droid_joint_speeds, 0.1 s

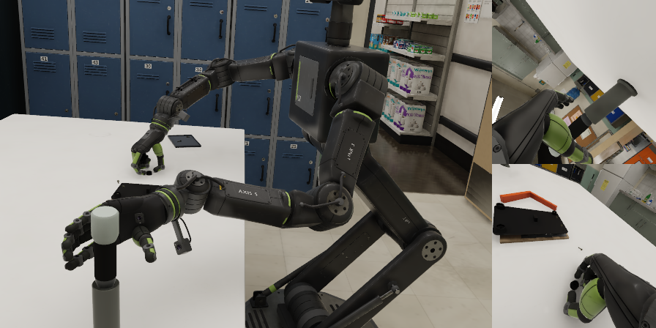R joints 73 46 -94 94 71 -36 28, 521 -123 -1, -11 19 -98, 86 50 0, 14, tips 17 26 106, 17 68 108, 7 43 74, -10 40 66, -21 39 60. L joints 26 37 -5 77 -31 -43 -30, 594 611 135, 17 98 -4, -98 17 11, 96, tips 15 13 123, 21 -105 124, 4 -106 125, -13 -107 122, -28 -105 102. Torso joints 343. Base. Camera 553 1269 507, -22 -92 -31, -98 21 7

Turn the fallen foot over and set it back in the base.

[0.01, -0.09, -0.03, 0.24, -0.94, -0.38, 0.58, 0.85, 0.000, 0.000, 0.000, 0.000, 0.000, 0.000, 0.000, 0.000, 0.000, 0.000, 0.000, 0.000, 0.000, 0.000, 0.000, 0.00, 0.00, 0.00, 0.00, 0.00, 0.00, 0.00, 0.00, 0.000, 0.000, 0.000, 0.000, 0.000, 0.000, 0.000, 0.000, 0.000, 0.000, 0.000, 0.000, 0.000, 0.000, 0.000, 0.000, 0.000, 0.000, 0.00]
